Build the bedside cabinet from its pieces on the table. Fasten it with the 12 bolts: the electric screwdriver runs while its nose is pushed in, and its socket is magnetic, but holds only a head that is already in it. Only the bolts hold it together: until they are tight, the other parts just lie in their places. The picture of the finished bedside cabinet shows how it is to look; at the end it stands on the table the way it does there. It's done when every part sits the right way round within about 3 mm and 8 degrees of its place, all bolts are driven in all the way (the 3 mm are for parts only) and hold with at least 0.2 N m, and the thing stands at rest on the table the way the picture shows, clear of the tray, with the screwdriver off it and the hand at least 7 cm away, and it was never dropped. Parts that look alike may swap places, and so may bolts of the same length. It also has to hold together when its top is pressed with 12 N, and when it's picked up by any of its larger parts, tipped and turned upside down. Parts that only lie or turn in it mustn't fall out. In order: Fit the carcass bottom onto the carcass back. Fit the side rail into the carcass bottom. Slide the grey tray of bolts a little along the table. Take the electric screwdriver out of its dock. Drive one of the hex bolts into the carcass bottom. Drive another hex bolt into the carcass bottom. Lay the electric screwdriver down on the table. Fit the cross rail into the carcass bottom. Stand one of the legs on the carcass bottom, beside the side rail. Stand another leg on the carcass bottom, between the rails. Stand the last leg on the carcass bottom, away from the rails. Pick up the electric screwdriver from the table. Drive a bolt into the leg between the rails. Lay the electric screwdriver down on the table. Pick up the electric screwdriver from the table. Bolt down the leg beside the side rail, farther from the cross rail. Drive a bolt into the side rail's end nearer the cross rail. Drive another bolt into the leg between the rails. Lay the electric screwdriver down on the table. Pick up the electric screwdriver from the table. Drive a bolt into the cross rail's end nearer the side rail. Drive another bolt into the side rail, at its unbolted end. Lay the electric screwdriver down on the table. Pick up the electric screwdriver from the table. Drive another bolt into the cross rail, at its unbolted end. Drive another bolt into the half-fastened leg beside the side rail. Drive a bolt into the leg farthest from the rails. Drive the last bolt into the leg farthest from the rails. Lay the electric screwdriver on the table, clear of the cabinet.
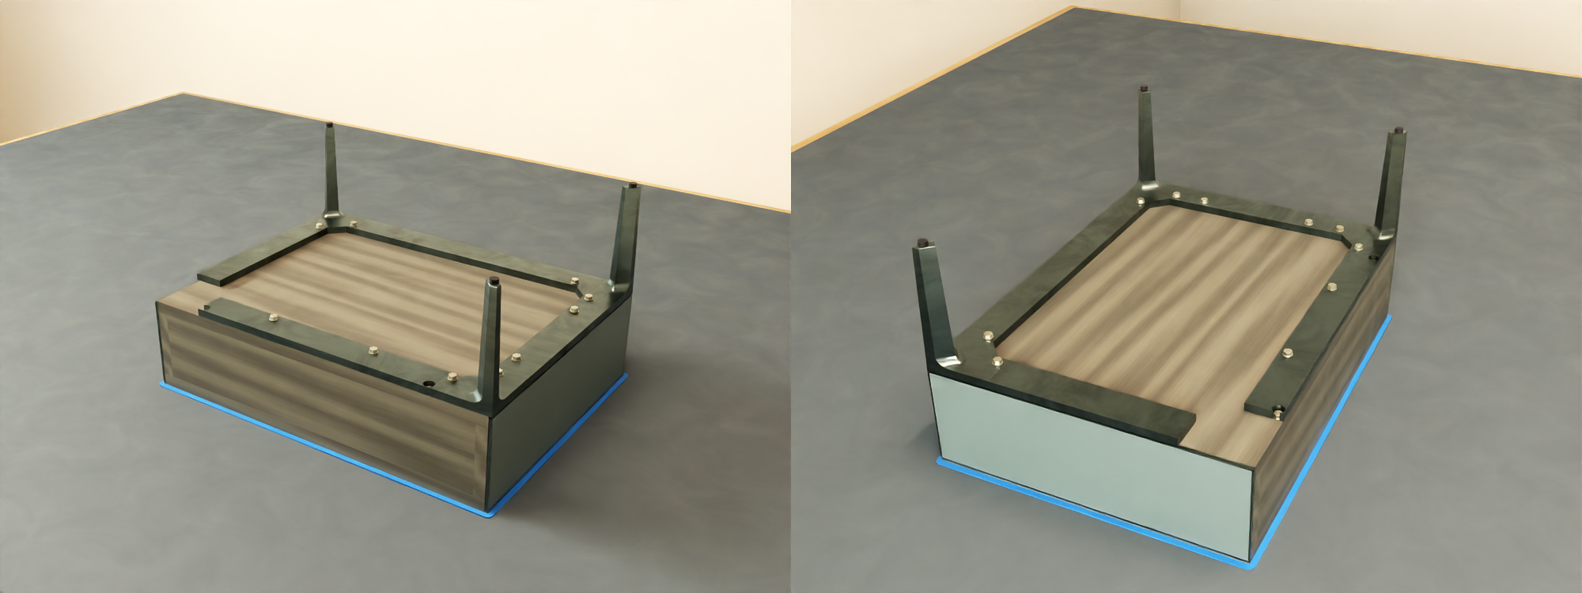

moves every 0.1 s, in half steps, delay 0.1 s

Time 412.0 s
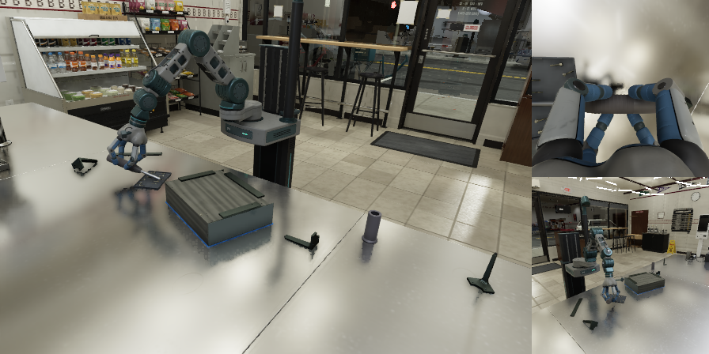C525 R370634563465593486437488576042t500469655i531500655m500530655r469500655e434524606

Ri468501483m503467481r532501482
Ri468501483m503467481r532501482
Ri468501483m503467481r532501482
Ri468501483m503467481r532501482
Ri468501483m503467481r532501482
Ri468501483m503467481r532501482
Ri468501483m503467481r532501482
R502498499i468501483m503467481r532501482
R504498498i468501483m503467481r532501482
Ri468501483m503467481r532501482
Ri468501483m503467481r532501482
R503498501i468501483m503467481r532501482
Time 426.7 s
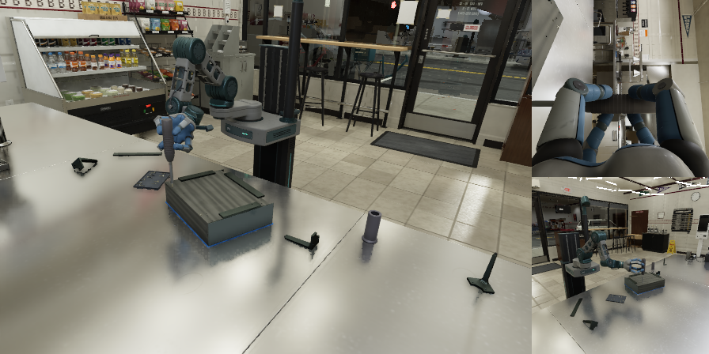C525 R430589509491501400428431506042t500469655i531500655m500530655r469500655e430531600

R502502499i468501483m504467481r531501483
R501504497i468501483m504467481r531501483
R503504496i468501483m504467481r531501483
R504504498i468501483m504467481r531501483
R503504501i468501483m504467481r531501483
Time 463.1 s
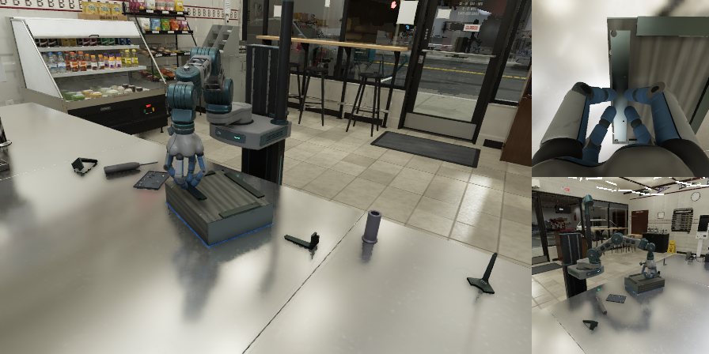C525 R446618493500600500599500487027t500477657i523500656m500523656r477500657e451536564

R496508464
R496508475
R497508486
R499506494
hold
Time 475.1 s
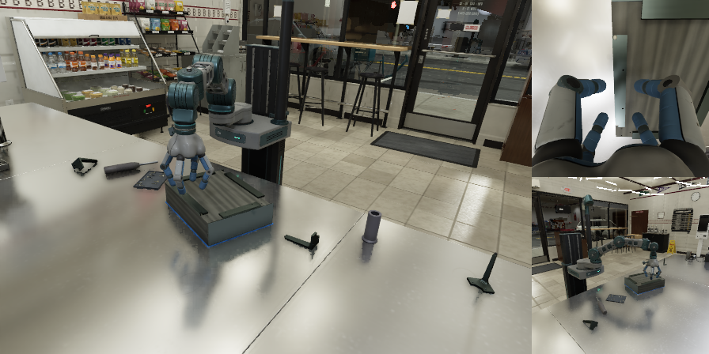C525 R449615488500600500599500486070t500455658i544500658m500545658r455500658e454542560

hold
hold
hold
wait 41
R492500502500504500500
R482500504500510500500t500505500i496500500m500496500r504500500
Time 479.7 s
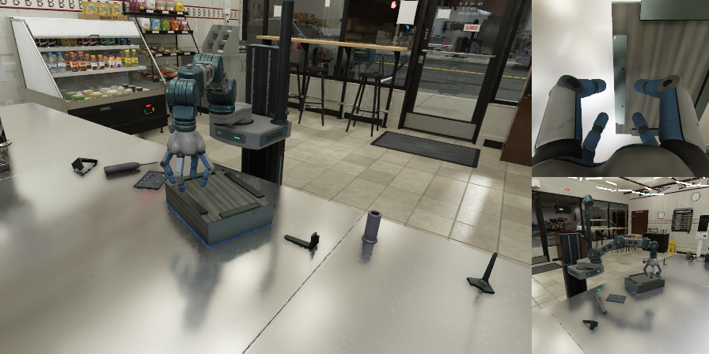C525 R449614488500600500599500486070t500455658i544500658m500545658r455500658e454542560

R463502507498520501500t500504499i495500499m500495499r505500499
R447506511496530502500t500509498i487500497m500487497r513500497
R429510515496542500500t500513496i480500494m500479494r521500494
R416512519496552500500t500512496
R410512522496558500500t500495501i507500502m500507502r493500502
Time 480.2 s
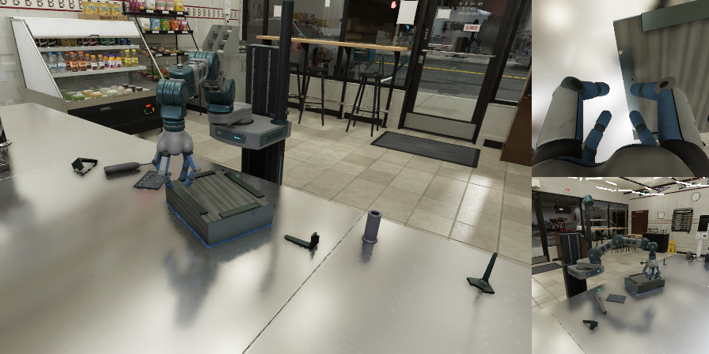C525 R438615491499600498593500464048t500465656i532500655m500533655r468500655e448539562

R411510524494560501500t500490503
R409508527493560499500t500491503
R408506535493560499500i506500502
R409504536495560498500
R415504536494560496500
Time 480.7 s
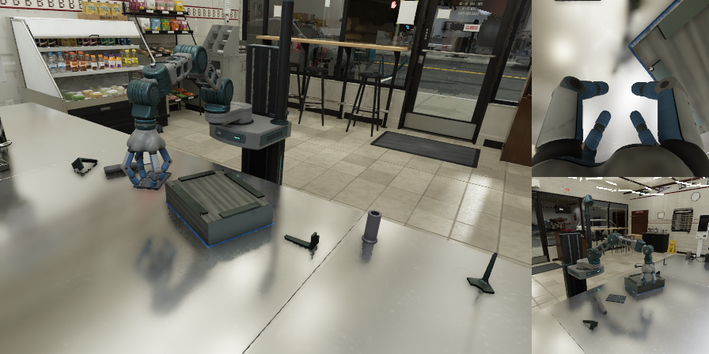C525 R411618499497600493555496417059t500461657i539500657m500539657r461500657e434534570

R414506538492560497500
R414508543492560497500
R416508542492560497500
R420508542493560495500
R422508545493560495500
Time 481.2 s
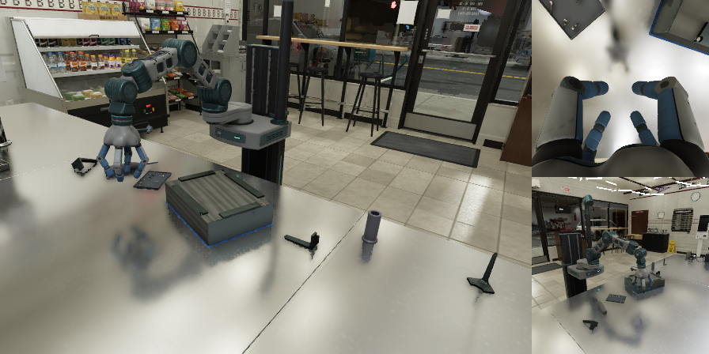C525 R390620508495599489508489401060t500461657i539500658m500539657r461500657e425532576

R421506548490560494500
R426506553490560494500
R429506555492560493500
R432508556492558493500
R434508555489558492500
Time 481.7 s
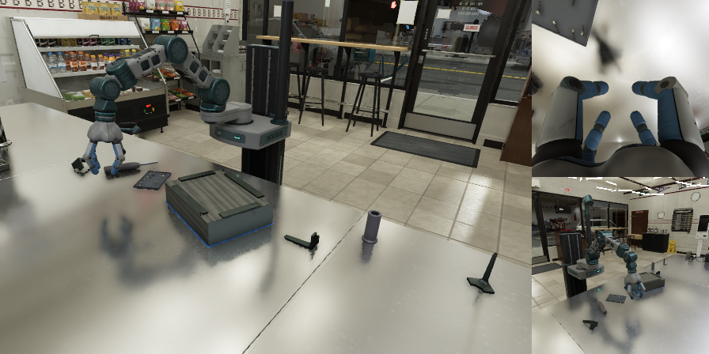C525 R370622522493599485453483414060t500461657i539500658m500539657r461500657e416530585

R437508558489560492500
R439506562491560491500
R443504562490558489500
R444504563490558489500
R444506563490558489500
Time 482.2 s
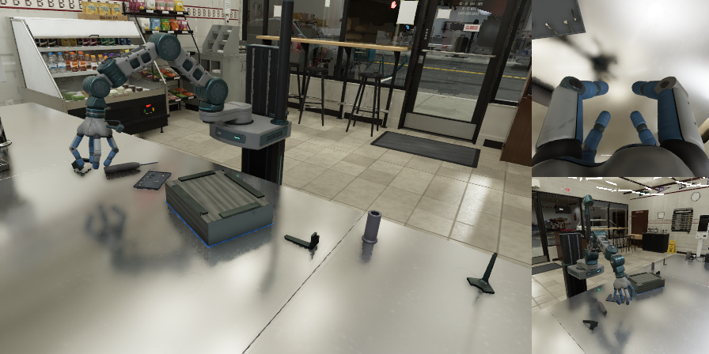C525 R354624538491598480413482454060t500461657i539500658m500539657r461500657e407528594

R448510562488558488500
R450512565488558488500
R452510569489558487500
R456508569488558486500
R460508569487558487500
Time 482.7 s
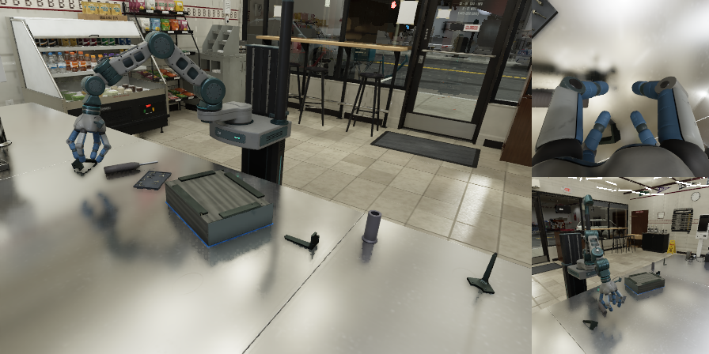C525 R340626555489596475401491508060t500461657i539500658m500539657r461500657e400528604

R466508571487558487500
R468506570488558486500
R469506569488556484500
R469506569488556484500
R473506571488556484500
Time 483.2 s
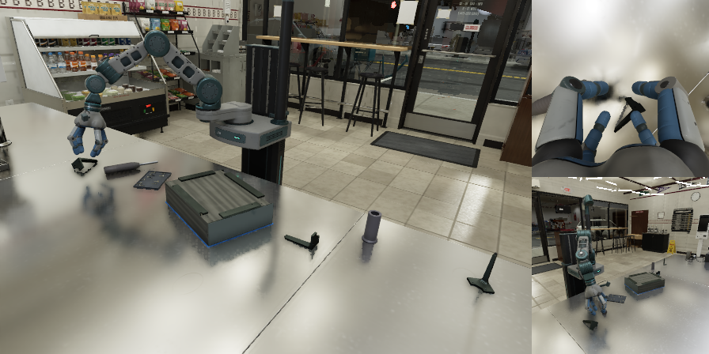C525 R330628576487594470422509562060t500461657i539500658m500539657r461500657e394527618

R477502570488554484500
R479500562488548486500
R485500550490538489500
R492502533494526492500
R495500521496516493500
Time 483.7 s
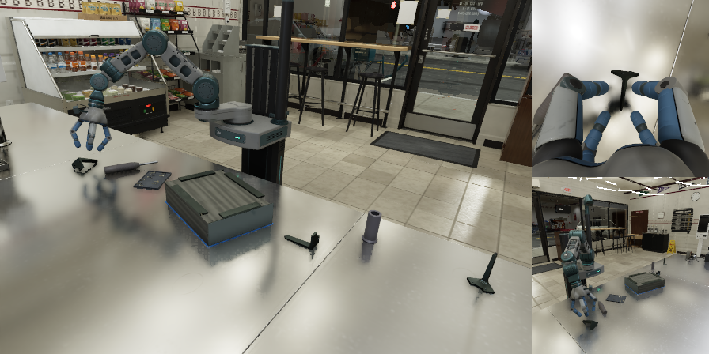C525 R325629591485593467455524586060t500461657i539500658m500539657r461500657e391527626

R496500511498508496500
hold
hold
hold
hold
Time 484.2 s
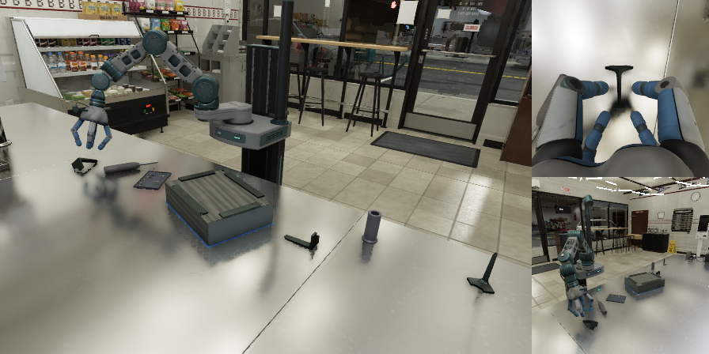C525 R324629594485593466463527589060t500461657i539500658m500539657r461500657e391527628

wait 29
Rt500503500i496500500m500497500r503500500
R501506497t500505500i495500500m500496500r504500500
R499516494i495500500r504500500
R497530490t500504500i496500500m500496500r504500500
R496542487t500501500i498500499m500499500r501500500
R496546484500498500500t500505498i492500497m500492498r508500498
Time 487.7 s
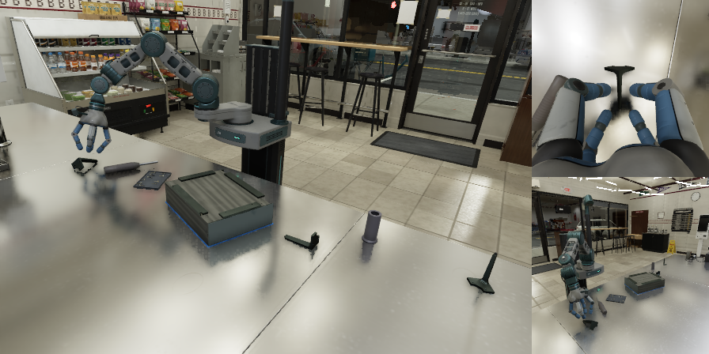C525 R323635592485593466463527589049t500466657i533500657m500535657r466500657e388531627

R495542485t500510496i484500494m500485495r515500495
R496534488t500514495i479500492m500480492r520500492
R496528493m500484493r516500493
R499518494t500506499i491500497m500491497r509500497
R500510496t500490505i517500507m500514507r486500507
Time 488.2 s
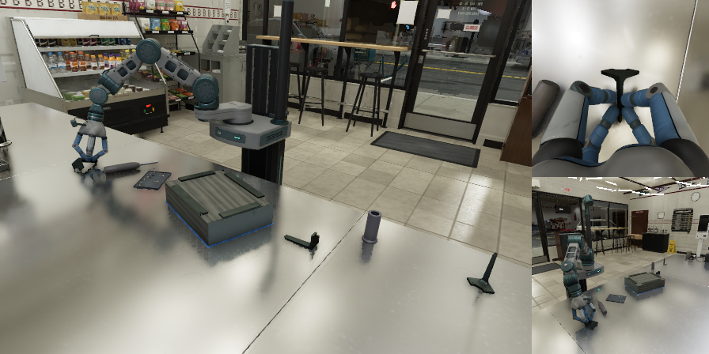C525 R322643589485593466462527589016t500480652i514500650m500515650r485500650e385536625

Rt500487506i521500509r481500509
Rt500487505i523500508m500518507r479500508
Rt500497501i509500503m500507503r491500503
Rt500505500i496500500m500498501r502500501
Rt500514499i485500499m500488500r513500500
